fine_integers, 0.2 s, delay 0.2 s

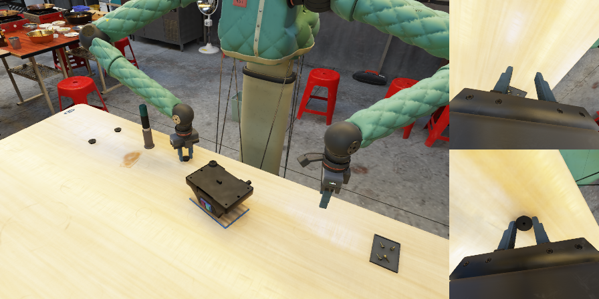R 508 -89 16, 0 -1 -100, -87 50 0, 33. L 615 498 179, 0 0 -100, -97 -24 0, 46. Camera 1282 542 797, -70 -40 -60, -50 86 2
50818,-8904,1567,15670,-27180,86,3330,61482,49826,17926,24707,-19369,56,4631

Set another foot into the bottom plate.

50780,-8958,2354,15670,-27179,85,2738,61387,47046,19636,24715,-18137,2092,4630
